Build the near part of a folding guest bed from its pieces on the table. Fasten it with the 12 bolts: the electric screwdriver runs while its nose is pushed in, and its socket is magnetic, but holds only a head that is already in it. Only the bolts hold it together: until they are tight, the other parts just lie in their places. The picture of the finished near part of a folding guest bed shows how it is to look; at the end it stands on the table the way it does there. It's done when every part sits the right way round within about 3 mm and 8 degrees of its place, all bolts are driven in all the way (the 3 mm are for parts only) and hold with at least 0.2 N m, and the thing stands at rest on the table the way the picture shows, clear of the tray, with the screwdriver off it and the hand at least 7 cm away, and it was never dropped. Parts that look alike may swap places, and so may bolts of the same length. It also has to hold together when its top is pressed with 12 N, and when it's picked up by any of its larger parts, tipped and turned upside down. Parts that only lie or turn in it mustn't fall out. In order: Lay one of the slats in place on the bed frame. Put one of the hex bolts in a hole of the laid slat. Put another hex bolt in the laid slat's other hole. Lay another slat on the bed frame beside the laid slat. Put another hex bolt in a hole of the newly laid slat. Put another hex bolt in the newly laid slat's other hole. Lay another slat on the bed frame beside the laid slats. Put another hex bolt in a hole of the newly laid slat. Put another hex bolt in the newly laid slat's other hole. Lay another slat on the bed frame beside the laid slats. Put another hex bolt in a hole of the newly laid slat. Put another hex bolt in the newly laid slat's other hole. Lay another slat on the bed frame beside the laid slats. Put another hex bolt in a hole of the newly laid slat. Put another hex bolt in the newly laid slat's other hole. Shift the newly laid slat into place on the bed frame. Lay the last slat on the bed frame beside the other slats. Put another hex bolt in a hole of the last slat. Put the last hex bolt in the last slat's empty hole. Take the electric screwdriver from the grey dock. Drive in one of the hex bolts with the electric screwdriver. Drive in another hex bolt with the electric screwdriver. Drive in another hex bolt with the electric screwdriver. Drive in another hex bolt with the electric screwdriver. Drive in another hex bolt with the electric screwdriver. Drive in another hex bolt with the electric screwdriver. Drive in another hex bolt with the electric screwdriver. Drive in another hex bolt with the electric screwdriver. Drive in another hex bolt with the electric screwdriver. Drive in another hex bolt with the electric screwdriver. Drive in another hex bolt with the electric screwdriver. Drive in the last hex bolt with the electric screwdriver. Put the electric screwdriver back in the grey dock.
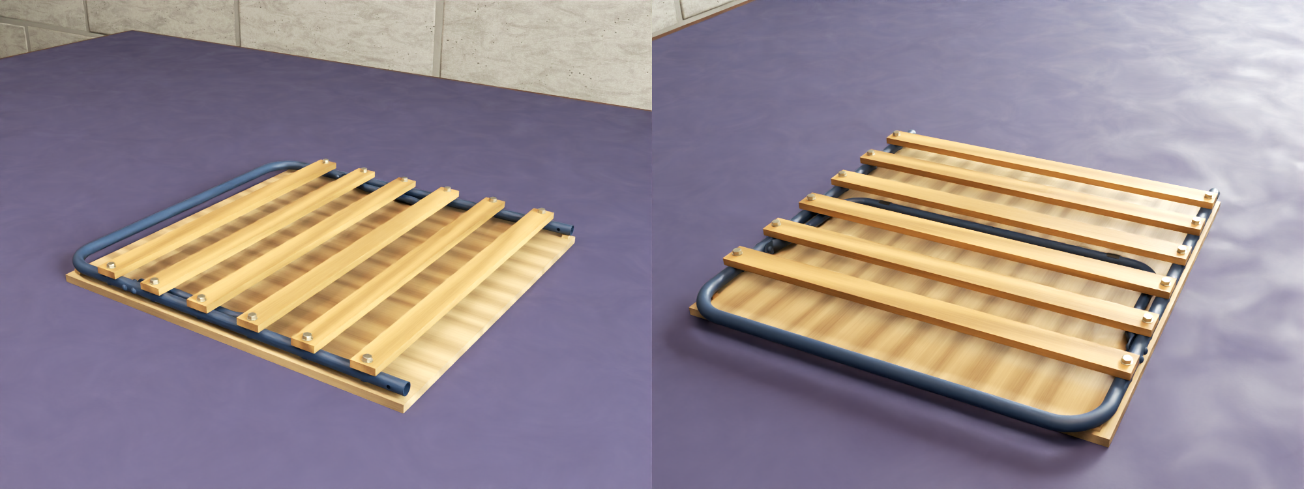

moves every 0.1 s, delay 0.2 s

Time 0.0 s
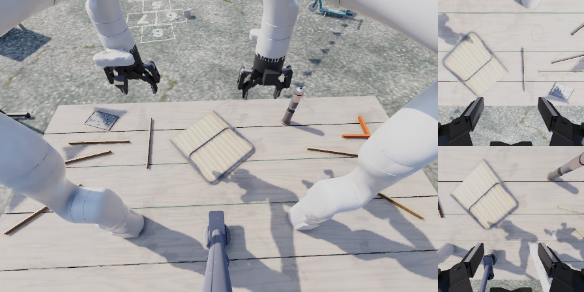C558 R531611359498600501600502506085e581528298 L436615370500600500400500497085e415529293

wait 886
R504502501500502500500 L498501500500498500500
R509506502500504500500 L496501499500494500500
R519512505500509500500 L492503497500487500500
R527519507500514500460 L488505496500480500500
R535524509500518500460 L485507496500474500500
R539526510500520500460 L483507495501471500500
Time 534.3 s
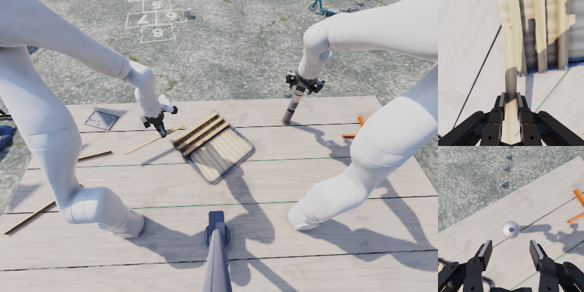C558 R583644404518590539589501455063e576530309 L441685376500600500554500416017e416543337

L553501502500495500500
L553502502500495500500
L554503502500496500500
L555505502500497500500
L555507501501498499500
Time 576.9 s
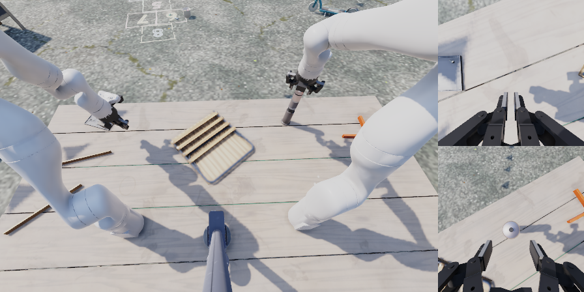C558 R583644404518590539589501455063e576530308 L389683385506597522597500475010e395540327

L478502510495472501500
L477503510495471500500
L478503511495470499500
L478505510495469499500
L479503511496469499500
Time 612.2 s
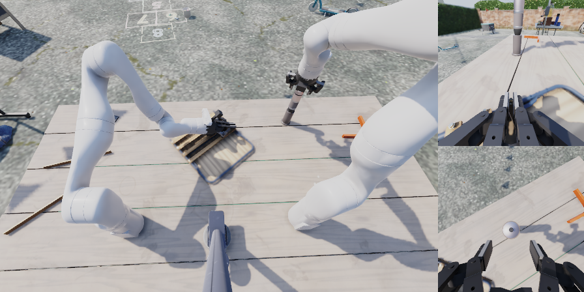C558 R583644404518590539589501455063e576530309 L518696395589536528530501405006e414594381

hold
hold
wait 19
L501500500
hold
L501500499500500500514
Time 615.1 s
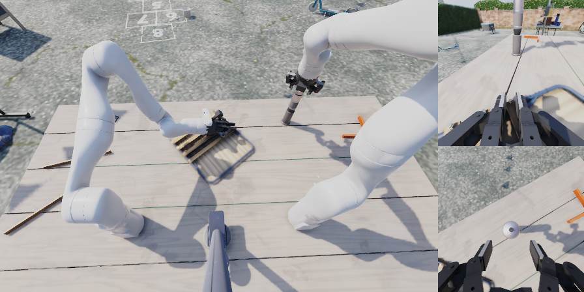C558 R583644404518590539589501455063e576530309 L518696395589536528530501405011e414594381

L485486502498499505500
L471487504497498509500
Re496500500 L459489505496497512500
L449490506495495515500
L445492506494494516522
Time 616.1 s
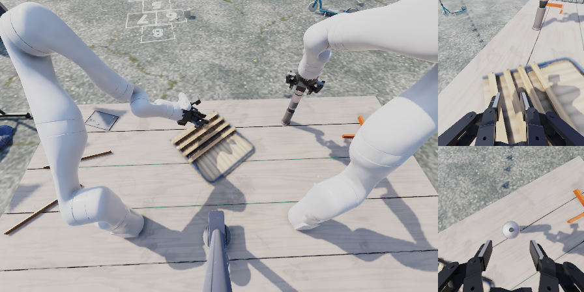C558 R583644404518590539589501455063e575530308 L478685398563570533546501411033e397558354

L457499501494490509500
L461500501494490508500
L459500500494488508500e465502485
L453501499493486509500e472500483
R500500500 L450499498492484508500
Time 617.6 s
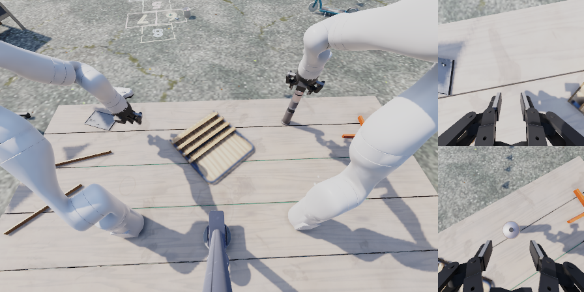C558 R583644404518590539589501455063e575530308 L397684391501598522600500495033e371548326

L449502489493470499500
L450503488494469499500
L452502488495469498500
L454502488496469498500e488505495
L455503488496469498500
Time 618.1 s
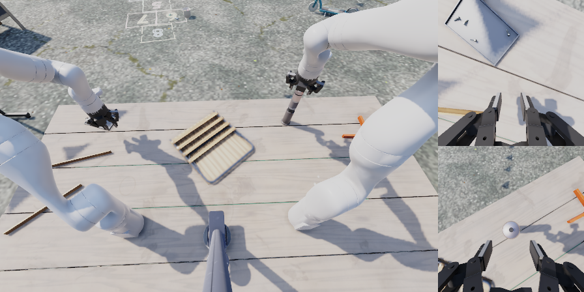C558 R583644404518590539589501455063e575530308 L371685385495599509587500549033e366550323

L456503487497469498500
L457503486498469498500
L458503485499469498500
L460504486499469498500e487507495
L460505485499469498500
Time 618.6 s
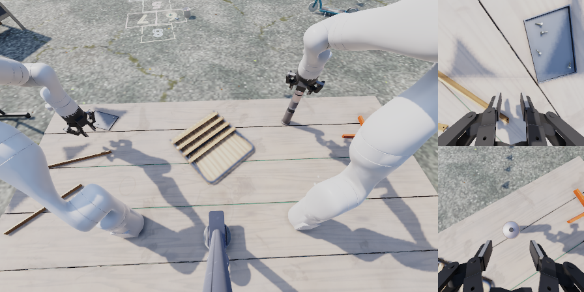C558 R583644404518590539589501455063e575530308 L348686379497600502547500588033e360553321

L463506486499470498500
L464507486499470499500
L467508488500471499500
L472510489500475499500
L477509492500480500500
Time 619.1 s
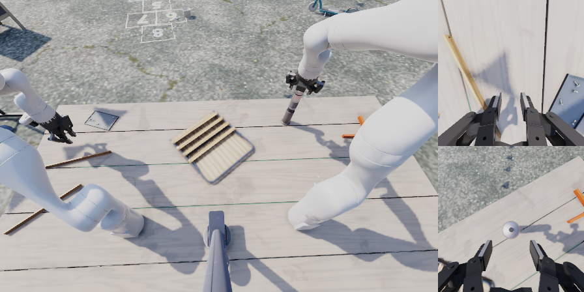C558 R583644404518590539589501455063e575530308 L329690373500600500493500600032e353557320

L486510495500487500500
L492509496500493500500e493506499
hold
L499501499
hold
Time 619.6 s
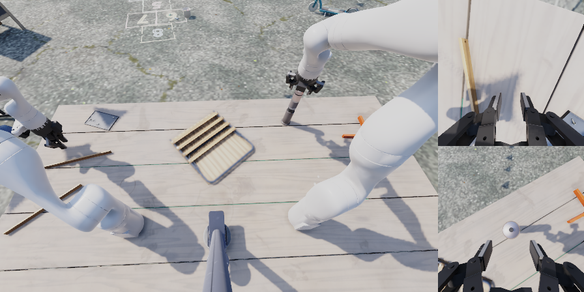C558 R583644404518590539589501455063e575530308 L321694370501600500472501596033e350560320

hold
hold
L500500500
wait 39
L502500497
L504501492
L508501484
L512500476
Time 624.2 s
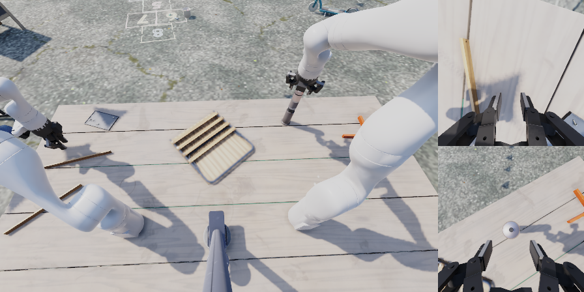C558 R583644404518590539589501455063e575530308 L323694369501600499472501596033e350559319

L514499473
L512499475
L509500480500499500500
L507502486
L505505491
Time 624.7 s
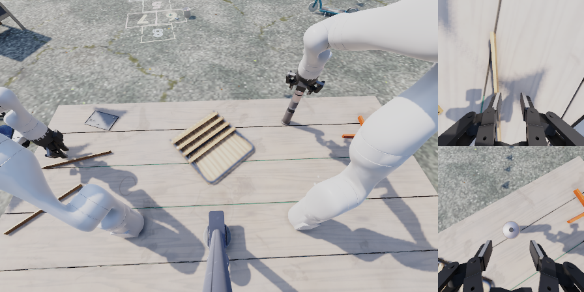C558 R583644404518590539589501455063e575530309 L328694357500600500472500596033e354554313

L503509495
L501511499
L501511501
L499507503
L498503505
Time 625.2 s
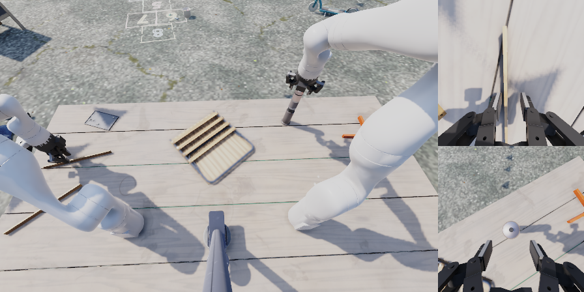C558 R583644404518590539589501455063e575530308 L330699355501600500471501596033e353555314

L498500506
L498500506
L498500505
hold
hold
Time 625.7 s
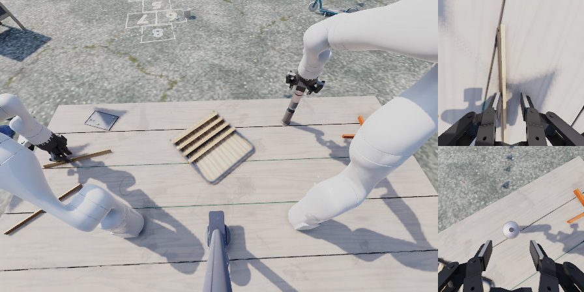C558 R583644404518590539589501455063e575530308 L329699357500600499471501596033e352556316

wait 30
L501500498
L502500494
L502501493
L501503494e497500494
L501505497
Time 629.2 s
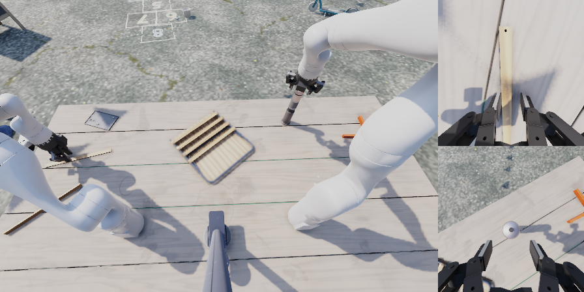C558 R583644404518590539589501455063e575530308 L329699356500600499471501596033e352556315

L501506498
L501505500
L500503500
L500502500
hold
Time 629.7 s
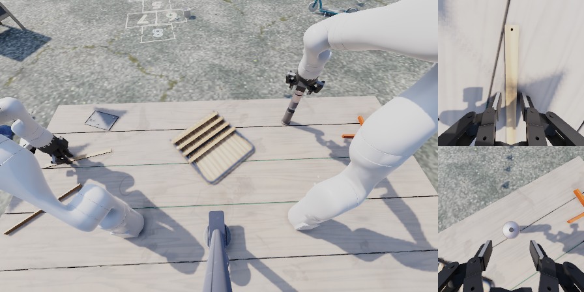C558 R583644404518590539589501455063e575530308 L330702355500600500471501596033e351557315

hold
L500500500500500500477
hold
hold
L500500499500500500500
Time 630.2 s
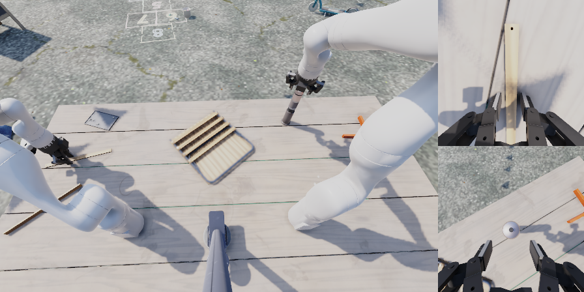C558 R583644404518590539589501455063e575530308 L330702355500600500472500596019e351557315

hold
hold
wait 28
L500499500
L501494500500501500500
L504487501500502500500
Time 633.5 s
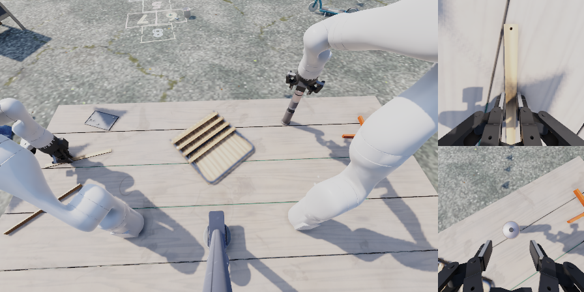C558 R583644404518590539589501455063e575530308 L330702355500600500472500596017e351557315

L516481503500507500500
L530480504500513500500
L542482504500518500500
L549486504500521500500
L553489504500523500500e523485499
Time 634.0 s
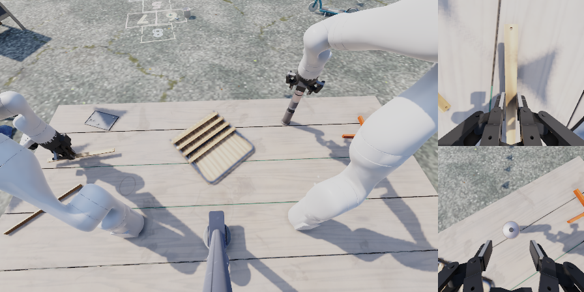C558 R583644404518590539589501455063e575530309 L341693356500600500488500599017e359550312

L553489505500523500500
L553491505500523499500
L554492505500523499500
L553494504500523500500e519492505
L553495505500523500500
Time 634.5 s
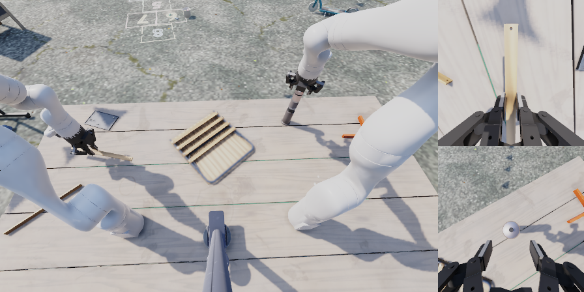C558 R583644404518590539589501455063e575530309 L369688357500600500530500596017e371543313

L554496506500523499500
L554497507500523499500
L554497506500523500500
L554498506500523500500e517500516
L554497505500523500500
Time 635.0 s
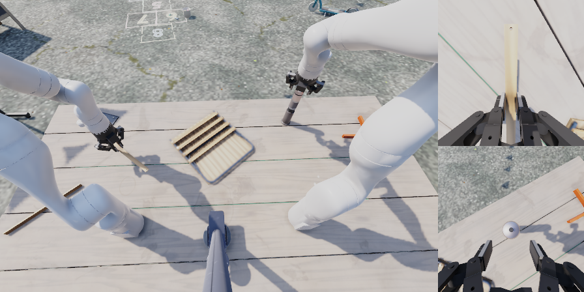C558 R583644404518590539589501455063e575530309 L397686360500600500566500575017e382540319

L553498506500523499500
L553497506500523499500
L554498505500523500500e517506522
L555498505500524500500
L554500504500524500500
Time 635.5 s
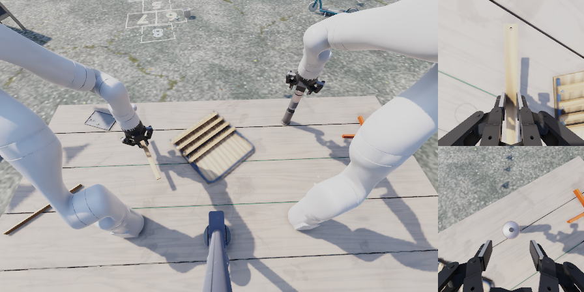C558 R583644404518590539589501455063e575530308 L424685362500600500591500541017e391541328

L553500505500523499500
L553501504500523500500
L555501505500523500500
L556501505500523500500e527516529
L554501506500523500500
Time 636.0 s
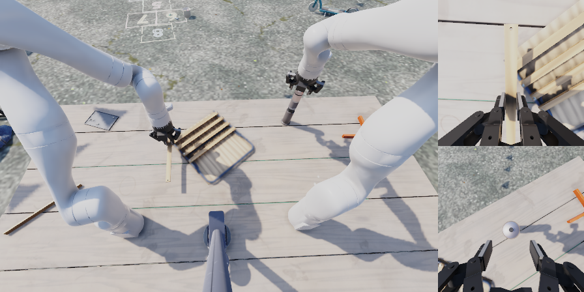C558 R583644404518590539589501455063e575530308 L452685364500600500600500500017e404546341

L553502505500523500500
L553504504501523500500
L554505503501523500500e533522525
L554505504500523500500
L553506505500523500500
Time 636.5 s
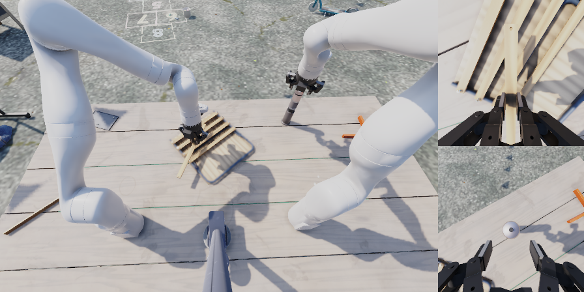C558 R583644404518590539589501455063e575530308 L480686366500600500591500459017e420557355

L551507504500522499500
L546509503501520499500
L536511504501515500500
L526513503501511500500
L513513502e511515509
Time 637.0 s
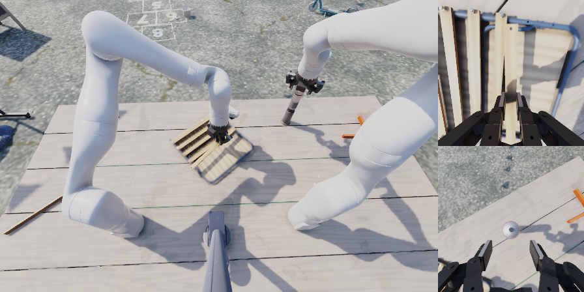C558 R583644404518590539589501455063e575530308 L504691369500600500570500428017e437569364

L505511501500502499500
L501507501
hold
hold
hold
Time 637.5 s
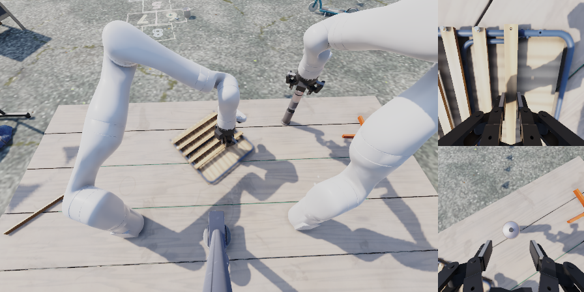C558 R583644404518590539589501455063e575530309 L507695369500600500566500425017e440574367

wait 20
L500501500
L499502500
L499504500
L499505500
L499505500
